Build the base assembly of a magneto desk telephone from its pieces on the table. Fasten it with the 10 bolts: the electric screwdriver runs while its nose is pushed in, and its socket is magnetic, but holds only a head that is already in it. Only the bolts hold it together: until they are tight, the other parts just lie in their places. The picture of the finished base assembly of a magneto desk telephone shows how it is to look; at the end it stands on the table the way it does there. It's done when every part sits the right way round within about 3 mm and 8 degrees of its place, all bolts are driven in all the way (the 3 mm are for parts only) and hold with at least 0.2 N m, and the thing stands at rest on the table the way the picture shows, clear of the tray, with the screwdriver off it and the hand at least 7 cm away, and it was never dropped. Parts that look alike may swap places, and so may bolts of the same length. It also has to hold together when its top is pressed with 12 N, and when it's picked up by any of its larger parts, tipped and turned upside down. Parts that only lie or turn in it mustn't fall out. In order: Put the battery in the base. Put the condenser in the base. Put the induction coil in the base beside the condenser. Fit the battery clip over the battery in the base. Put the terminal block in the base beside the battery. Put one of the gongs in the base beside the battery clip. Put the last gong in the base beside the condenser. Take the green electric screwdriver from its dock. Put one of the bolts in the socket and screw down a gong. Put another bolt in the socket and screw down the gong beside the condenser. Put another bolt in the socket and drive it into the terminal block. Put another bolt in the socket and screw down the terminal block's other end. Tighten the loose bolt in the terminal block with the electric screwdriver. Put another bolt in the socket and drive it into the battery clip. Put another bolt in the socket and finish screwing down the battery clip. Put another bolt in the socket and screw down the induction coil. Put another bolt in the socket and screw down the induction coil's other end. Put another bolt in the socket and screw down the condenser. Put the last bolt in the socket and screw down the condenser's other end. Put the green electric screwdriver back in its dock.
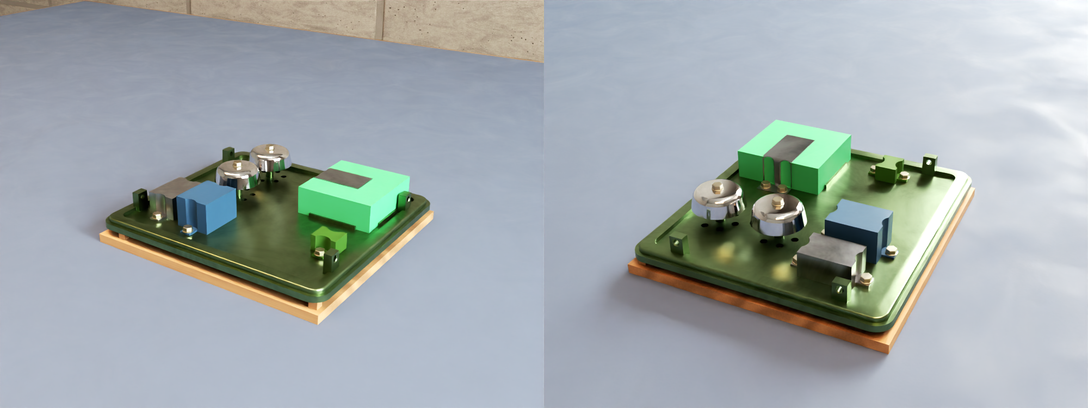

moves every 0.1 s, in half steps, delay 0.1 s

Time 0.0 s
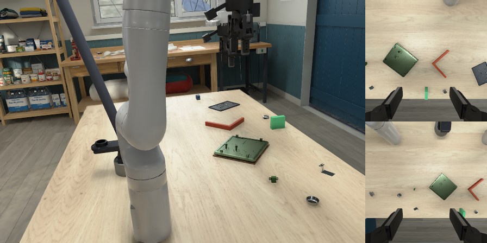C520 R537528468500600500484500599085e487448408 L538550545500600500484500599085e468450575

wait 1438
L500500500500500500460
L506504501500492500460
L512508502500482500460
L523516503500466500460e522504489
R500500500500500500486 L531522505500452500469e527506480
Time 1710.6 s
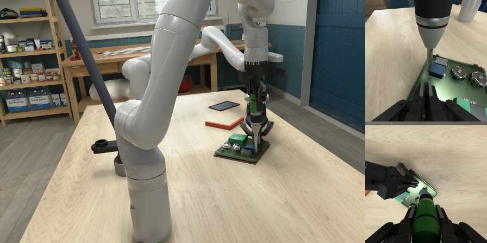C520 R554577491502600500516500401037e515461432 L559615503486564425402500519006e530531623

R500510500
hold
hold
R500508500500500500500
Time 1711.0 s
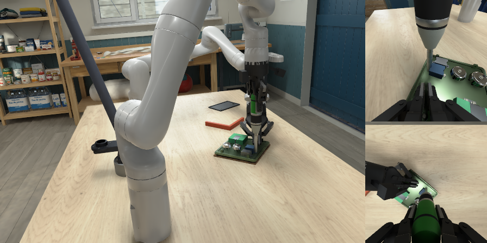C520 R554577491502600500516500401037e515461432 L559615503486564425402500519006e530531623

hold
hold
hold
hold
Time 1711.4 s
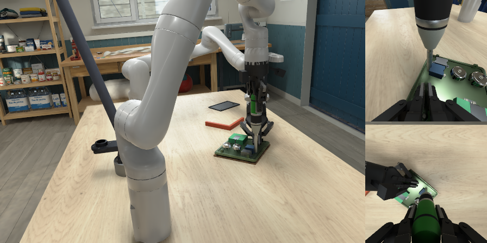C520 R554578491501600500516500401037e515462432 L559615503486564425402500519006e530531623

hold
hold
hold
hold
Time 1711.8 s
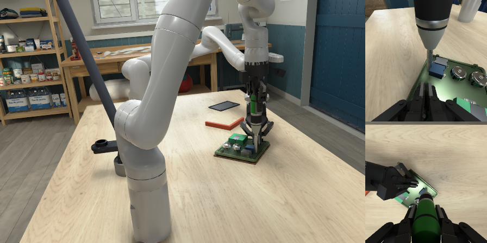C520 R554577491501600500516500401037e515462432 L559615503486564425402500519006e530531623

R498506499
hold
R500502500
R500500500
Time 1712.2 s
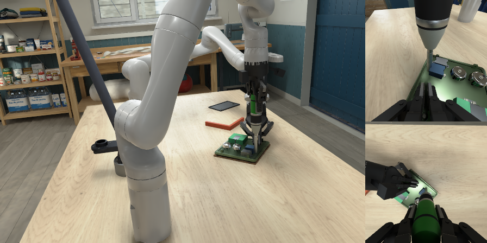C520 R554577491502600500516500401037e515461432 L559615503486564425402500519006e530531623

R500498500
R498498499
hold
hold
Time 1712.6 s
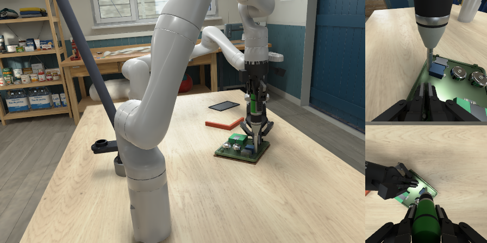C520 R554577491502600500516500401037e515461432 L559615503486564425402500519006e530531623

R500500500
hold
hold
hold
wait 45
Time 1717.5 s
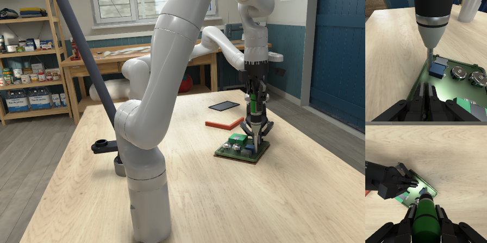C520 R554577491502600500516500401037e514461432 L558615503486564425402500519006e530531623

hold
hold
hold
hold
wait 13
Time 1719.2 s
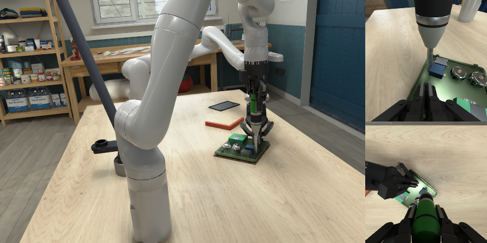C520 R554577491502600500516500401037e514461432 L558615503486564425402500519006e530531623

hold
hold
hold
hold
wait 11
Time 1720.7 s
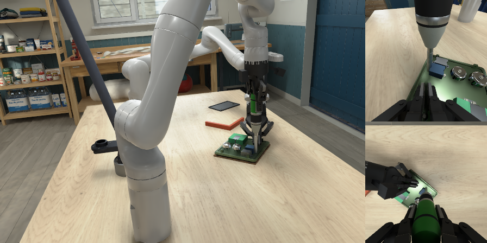C520 R554577491502600500516500401037e514461432 L558615503486564425402500519006e530531623

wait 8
R500496500
R500490500
R500480500
R502470501
R502468501 L500504500
R500476500 L502498501
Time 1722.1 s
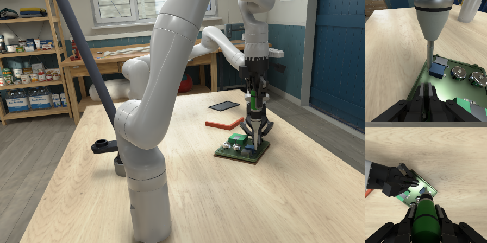C520 R554572491501600500516500401037e513460431 L559615503485564425402500519006e530531623

R502482501 L502484501502498501500
R501486503 L502470505503494504500
R498486499502500501500 L501456514505488512500
R495478502505500498500 L498454529511478522500
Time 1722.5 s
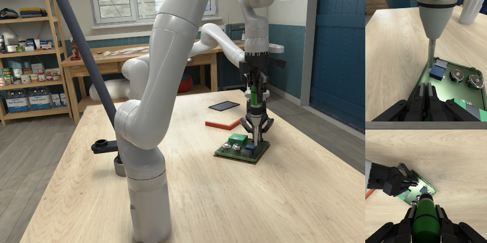C520 R554570491501600501516501401037e513460430 L559610505486565426401496515006e528525623

R492464507509500496500 L501456544515466531500
R482450520515500497500 L501464557516456538500
R473442538520500497500 L501470571518450543500
R466442554525500495500 L497476578518446543500
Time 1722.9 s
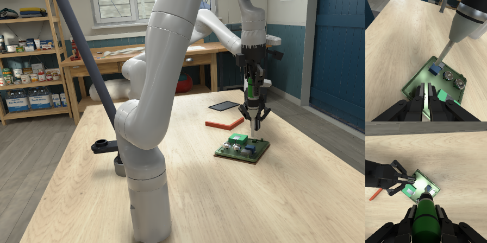C520 R551561495504599511516511402037e506456424 L559602516490571430406470483006e520507623

R459450571528500495500 L501482582518444543500
R457462579528500495500 L500488584518442543500
R454472586530500496500 L500490584517442541500
R455480580528500495500 L499492586516442538500
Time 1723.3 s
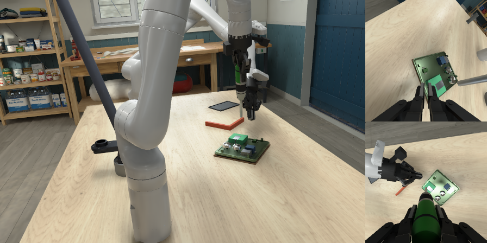C520 R542553512507595531516529406037e500453421 L559599534496577436436449443006e509491622

R463486569526500494500 L500496584513440539500
R469490554521498495500 L500498584513440539500e466458486
R481494535514500499500 L502498585512438536500
R489496521510500499500 L504496586512438533500
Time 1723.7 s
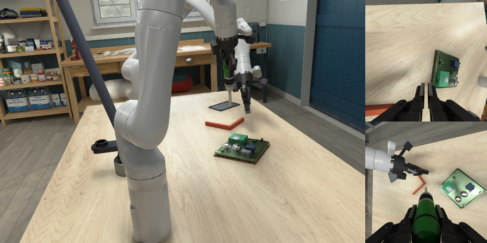C520 R536551523510589544518541411037e497452421 L559598550500582442477444421006e503484620

L502498585512438533500
L503498583510436533500
L504498582509434530500
L503500583510434528500
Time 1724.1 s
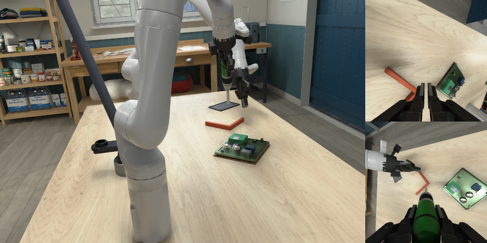C520 R535551525511588546518544412037e496452421 L560597570506587451536452420006e497475614

L501502582508434527500
L501504582506434526500
L502506585505432525500
L503506583504432522500
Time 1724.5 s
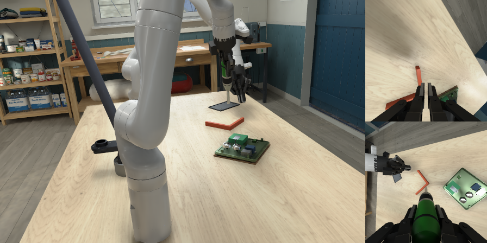C520 R535551525511588546518544412037e496452421 L560598586511590458574464443006e495472611

L502508585504430522500
L504506586503430520500
L503506583502430517500
L503508583502430517500
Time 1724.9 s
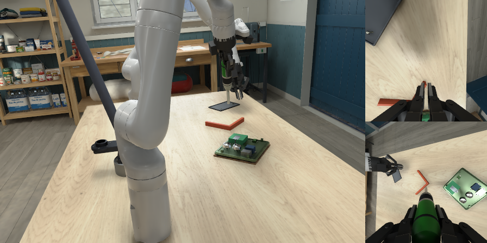C520 R535551525511588546518544412037e496452421 L561599604516593467597479488006e495471608

L504512582500430516500
L502516581500428513500
L501516582498428512500e510510507
L504516582497428510500
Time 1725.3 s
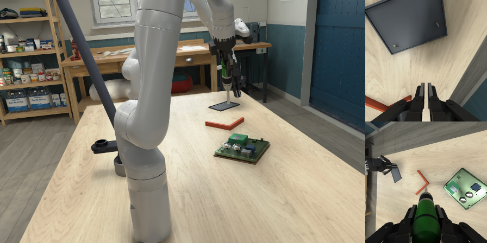C520 R535551525511588546518544412037e496452421 L561602621521595476591490539006e498471607

L503520583496428507500
L500528575496430507500
L501532571495430504500
L499534561495436504500
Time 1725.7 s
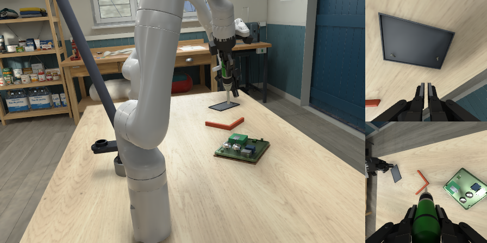C520 R535551525511588546518544412037e496452421 L562607638526596486559496580006e501475609

L497534548496448503500
L499528531497464501500
L499522515498478499500
L500512504500490500500
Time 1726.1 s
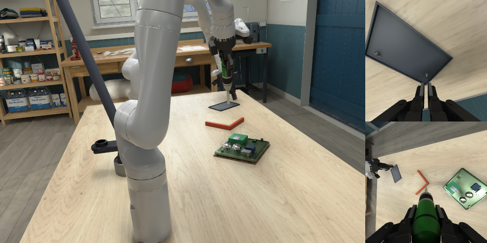C520 R535551525511588546518544412037e496452421 L561614647528596492527500596006e505480612

L501506503
hold
L500500500500500500500
hold
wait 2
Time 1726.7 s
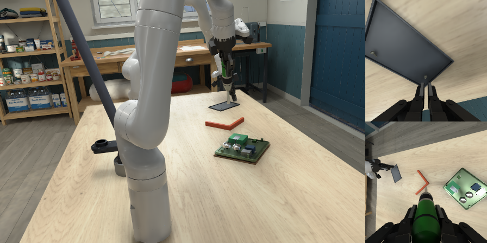C520 R535551525511588546518544412037e496452421 L561614648528596493526500597006e506480612

hold
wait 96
L500504500498498495500
L503510499499494490500
L500516500497492489500
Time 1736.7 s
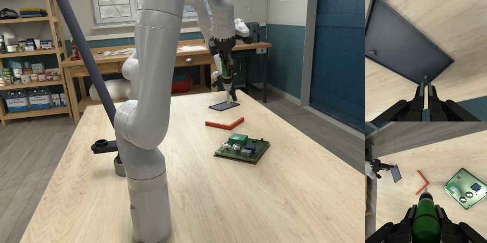C520 R535551525511588546518544412037e496452421 L561615648530595492525500597006e505480612

L502518496497494489500
L496516503499496493500
L494510499
L490504501
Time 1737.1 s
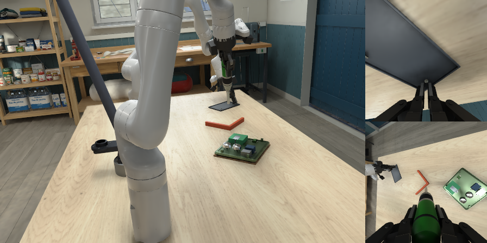C520 R535551525511588546518544412037e496452421 L562618648536593492521500598006e502481618

L487502502
L486500504
L487500502
L490500501501500507500
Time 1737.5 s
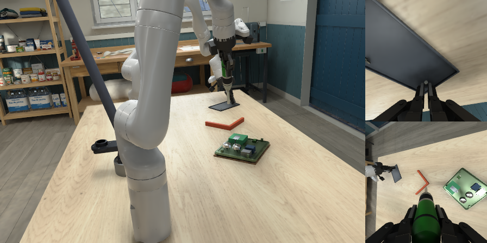C520 R535551525511588546518544412037e496452421 L559619648537593492521500598006e500481619

L496502500503500515500
L501504498505500525500
L501504498507500533500
L503504499508500536500
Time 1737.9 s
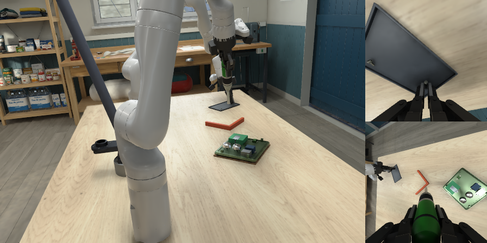C520 R535551525511588546518544412037e496452421 L558619648524597495521500598006e506481613

L503504499507500533500
L503502499506500526500
L503502499506500519500
L503502499503500511500
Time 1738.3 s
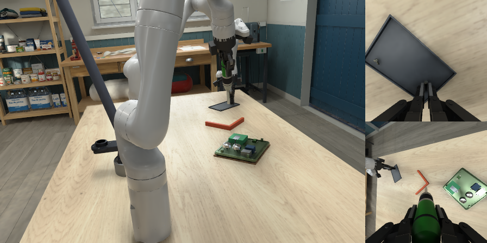C520 R535551525511588546518544412037e496452421 L558619648502600500521500598006e522489599

hold
hold
L500500500
hold
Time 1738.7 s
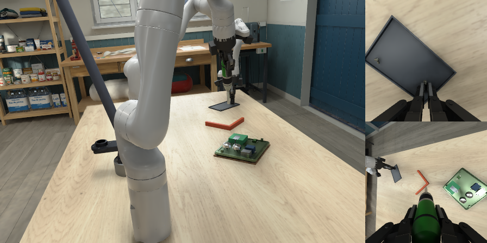C520 R535551525511588546518544412037e496452421 L559619648501600500521500598006e523490598

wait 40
L497500501
hold
hold
L500502500
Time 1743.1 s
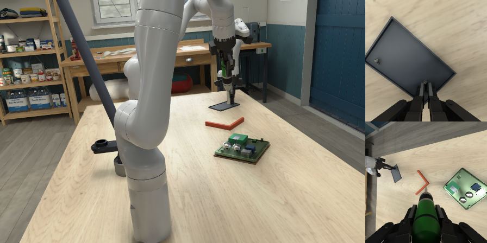C520 R535551525511588546518544412037e496452421 L558619648501600500521500598006e523489598

hold
hold
L500502500500500500495
hold
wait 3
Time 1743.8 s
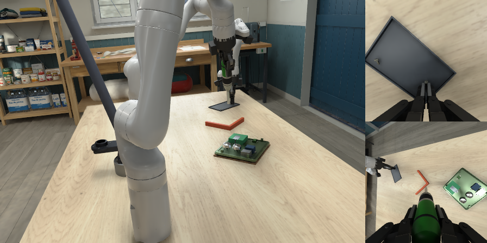C520 R535551525511588546518544412037e496452421 L558619648501600500521500598002e523490598

hold
hold
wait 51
L498500499
L498496499
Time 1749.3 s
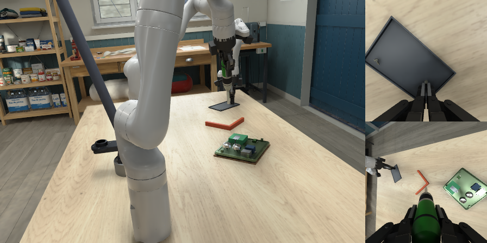C520 R535551525511588546518544412037e496452421 L558619648501600500521500598002e523490598

L498488499499506502500
L499478497497514501500
L500468491496528500500
L496464482494542499500
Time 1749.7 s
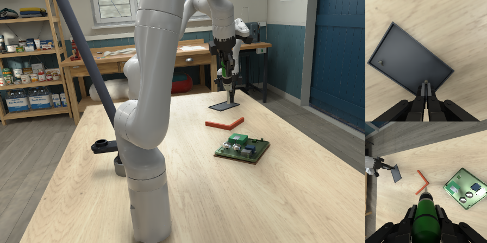C520 R535551525511588546518544412037e496452421 L558616648500600499528501596002e522488598

L497462471491554500500e461468522
L493468462489562499500e451470537
L495472459490564497500
L493476458488564496500
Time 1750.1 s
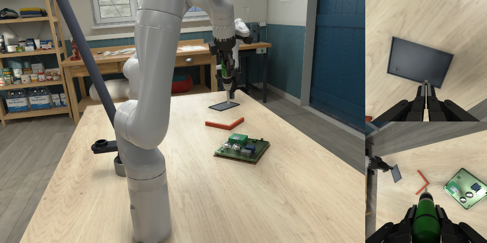C520 R535551525511588546518544412037e496452421 L557609641499600493564506577002e514482603

L492482455488562496500
L491486454489562494500
L493486451488562493500
L493488451488562493500e474490518
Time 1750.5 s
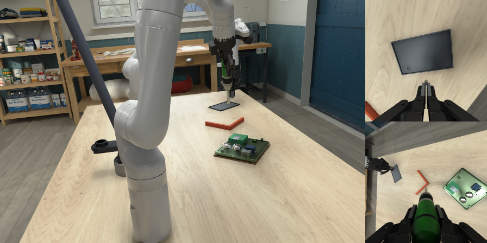C520 R535551525511588546518544412037e496452421 L555606631498599486592507539002e508478605

L489488453487560491500
L488492450488560489500
L490492451488560489500
L491492450488562489500
